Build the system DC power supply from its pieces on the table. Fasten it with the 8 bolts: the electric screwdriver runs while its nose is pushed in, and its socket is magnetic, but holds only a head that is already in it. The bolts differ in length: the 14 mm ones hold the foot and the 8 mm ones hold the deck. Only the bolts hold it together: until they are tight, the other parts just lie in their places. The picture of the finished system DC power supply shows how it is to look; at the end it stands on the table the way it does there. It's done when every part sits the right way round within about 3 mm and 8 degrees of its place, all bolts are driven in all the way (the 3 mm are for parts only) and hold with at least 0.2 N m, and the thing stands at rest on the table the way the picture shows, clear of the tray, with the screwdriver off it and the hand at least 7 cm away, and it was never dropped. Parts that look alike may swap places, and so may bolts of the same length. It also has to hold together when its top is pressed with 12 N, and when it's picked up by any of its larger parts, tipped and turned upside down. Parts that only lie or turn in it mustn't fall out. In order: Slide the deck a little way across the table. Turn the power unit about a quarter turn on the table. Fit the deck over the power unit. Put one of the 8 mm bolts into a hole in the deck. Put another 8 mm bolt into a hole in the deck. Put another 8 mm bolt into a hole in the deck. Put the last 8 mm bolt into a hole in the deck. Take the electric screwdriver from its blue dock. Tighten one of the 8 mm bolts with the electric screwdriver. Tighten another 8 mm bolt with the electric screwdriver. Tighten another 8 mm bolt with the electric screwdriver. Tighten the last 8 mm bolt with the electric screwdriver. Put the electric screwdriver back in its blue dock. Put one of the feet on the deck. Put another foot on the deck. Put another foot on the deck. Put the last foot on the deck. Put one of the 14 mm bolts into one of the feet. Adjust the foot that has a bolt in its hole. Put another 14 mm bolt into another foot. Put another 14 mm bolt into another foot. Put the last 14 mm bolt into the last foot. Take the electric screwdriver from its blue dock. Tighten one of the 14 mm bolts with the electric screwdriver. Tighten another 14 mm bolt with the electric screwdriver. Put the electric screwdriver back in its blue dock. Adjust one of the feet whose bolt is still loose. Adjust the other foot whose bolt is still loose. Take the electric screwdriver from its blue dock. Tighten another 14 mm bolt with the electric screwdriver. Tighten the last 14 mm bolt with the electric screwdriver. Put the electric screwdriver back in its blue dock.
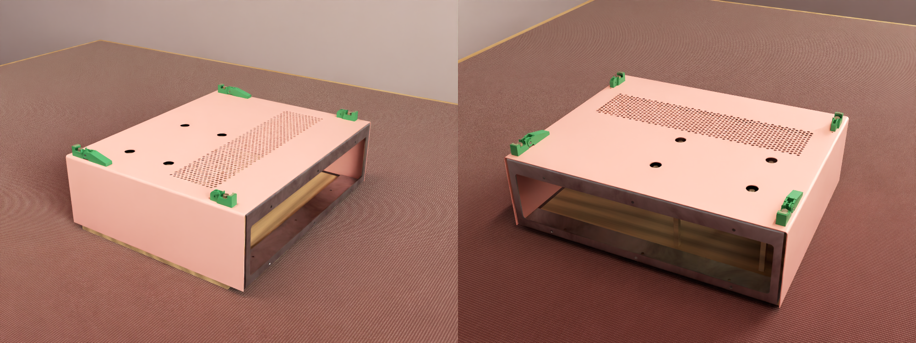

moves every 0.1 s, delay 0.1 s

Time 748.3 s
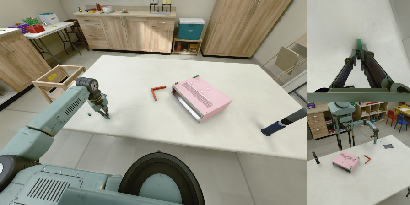C549 R420636342500600500435500424009e410574252

R511469501500508500500
R516462501500510500500
R519458501500512500500
R525460501500513500500
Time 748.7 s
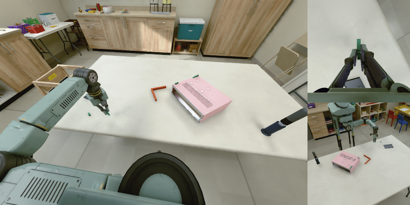C549 R425621342499600500425500433009e411565253

R532464502500514499500
R538473503499514499500
R543481504499514500500
R546490504500513500500
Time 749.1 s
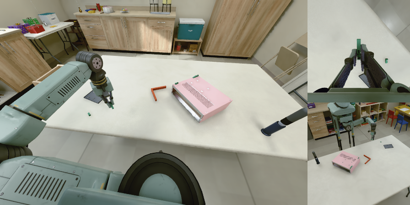C549 R440607343500600500413500451009e413559259

R548496503500513499500
R548500503500513499500
R549501503500513500500
R548500503500512500500
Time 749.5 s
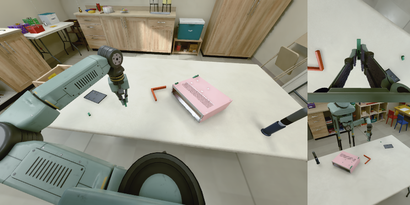C549 R462605345500600500405500469009e416557270

R548498504500512499500
R549498504500512499500
R549500503499512500500
R549501502500513500500
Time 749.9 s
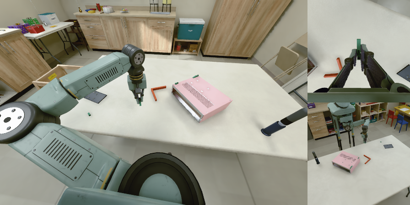C549 R483604346500600500401500488009e422555285

R548501503500512499500
R549500504500512499500
R547499505500512499500
R548498504500513499500
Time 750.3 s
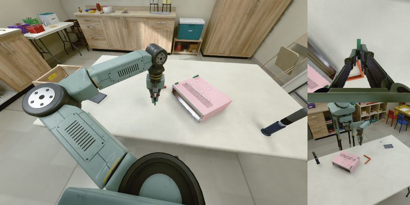C549 R505605348499600500400499507009e432554300

R547499502500512500500
R549499502500512500500
R548500503501512499500
R548500503501513499500
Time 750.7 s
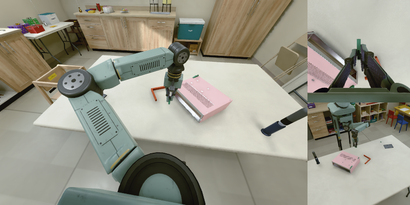C549 R527604349499600500403499525009e447553314

R547500503500513500500
R547501504500512500500e539497522
R548502504501512499500
R548501503501512499500
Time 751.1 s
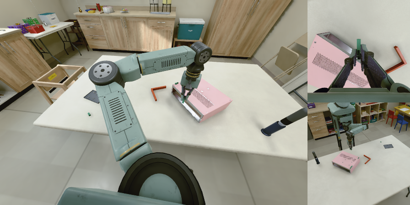C549 R548604351499600500410499544009e465552324

R549501503500512499500
R550501504500512499500
R550501505501513500500
R548500505501513500500
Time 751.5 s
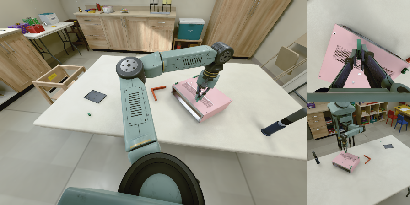C549 R570605352500600499420500560009e486553331

R549500504501512499500
R548500505500512499500
R548500505500513499500
R547501504501512499500
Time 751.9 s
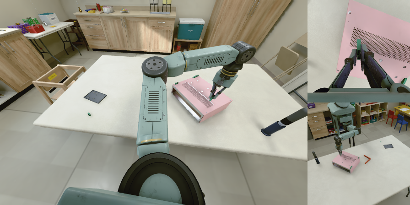C549 R591605355499600499433500574009e508555332

R546502503501512499500
R541503503501511499500
R534505502501509500500
R525506502501506500500
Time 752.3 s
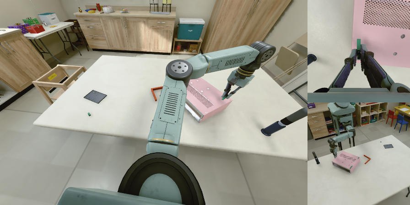C549 R611606356500600499447500585009e527557329

R515505501501504499500
R506503501
R501501501
hold
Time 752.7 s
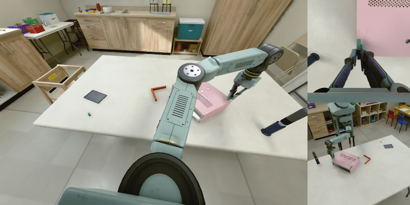C549 R616608356500600500452500587009e531558328

hold
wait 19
R500501500
R500505500
R501510500
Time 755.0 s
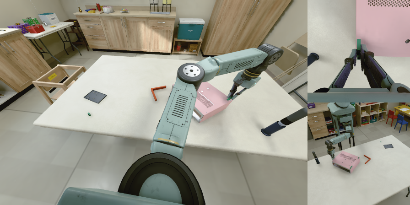C549 R616608356500600500451500587009e531558328

R501512500
R501511500
R500507500
R500504499
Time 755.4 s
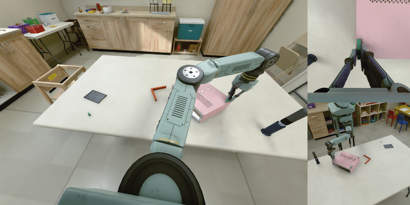C549 R617613356500600500451500587009e531561328

hold
hold
hold
hold
hold
hold
R500501500
hold
hold
hold
hold
hold
hold
hold
R500502500
R500502501
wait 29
R500503501500500500509
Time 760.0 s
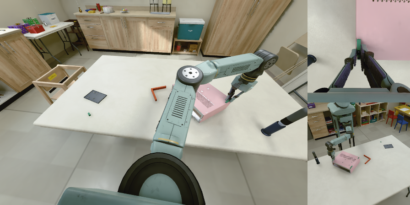C549 R617613356500600500451500587009e531561328

hold
R500501501
hold
hold
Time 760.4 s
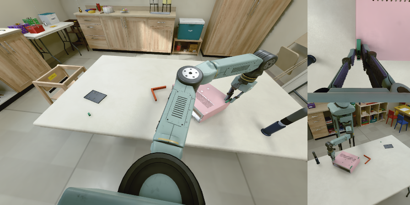C549 R617614356500600500451500587018e531561328

hold
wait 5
R500500500500500500504
R500497500
R500493500500500500507
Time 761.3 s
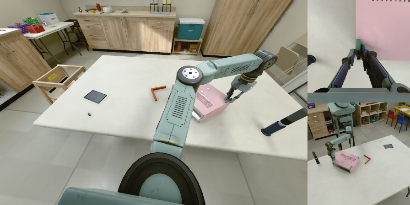C549 R617614356500600500451500587022e531561328

R500490500
R499490500
R499494501
hold
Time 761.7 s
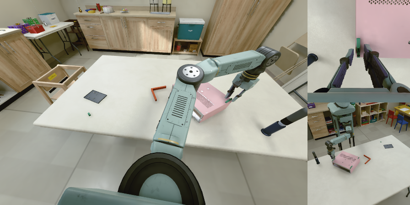C549 R616610356500600500451500587026e531559328

hold
hold
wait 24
R499499500500499500504
R496494499500497500500
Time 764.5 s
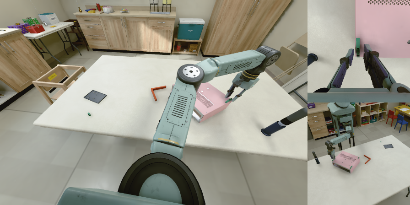C549 R616610356500600500451500587027e531559328

R491488499500495500500
R482481499500491501500
R472477499499487501505
R462480498498484501500
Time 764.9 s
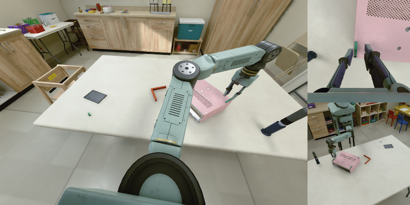C549 R608602356499600500439500580035e523554329

R454488497498483501504
R450494496498482501500
R450498496498482501503
R448500497498482501500
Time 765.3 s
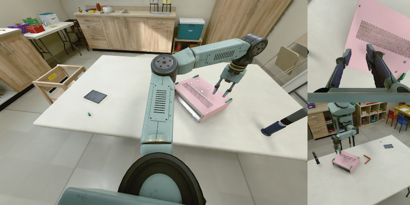C549 R588599354499600498420501561044e502551332

R447500497498483501504
R448499497498483501500
R450499497497482501504
R450499497497482502500
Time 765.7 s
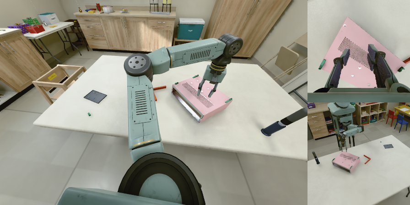C549 R565598353499600496407501537052e480551329

R448499497498483502503e455494484
R448499497498483501500
R448500497498482500504
R449501497498482500500
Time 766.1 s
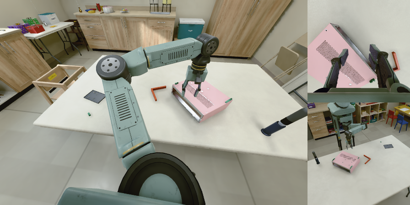C549 R542598351500600493401501511060e459549321

R450501497498483501503
R449501497498483501500
R448501498498483500504
R450501499498483500500
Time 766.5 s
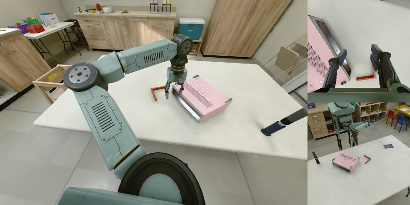C549 R519598350502600491401501485068e442550308

R452500499498483500504e470499469
R451499498498483500500
R450499498498483500503
R449500498498482499500
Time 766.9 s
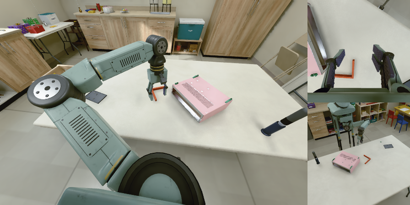C549 R498598349506599490409501459076e429551294

R450500497499482499504
R451500497499483500500
R450501498498483500504
R449501498498483500500e487500470
